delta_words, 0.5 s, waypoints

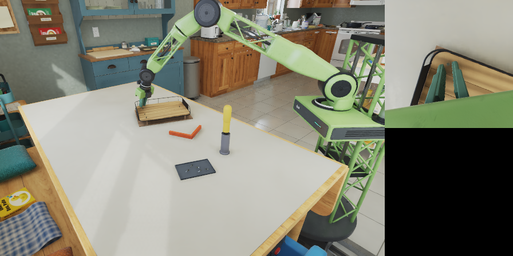R -321 562 1371, -27 94 22, 60 -1 80, 16. Base. Camera 600, 0 47 89, 100 1 0

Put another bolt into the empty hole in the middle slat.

R up 21 close 1
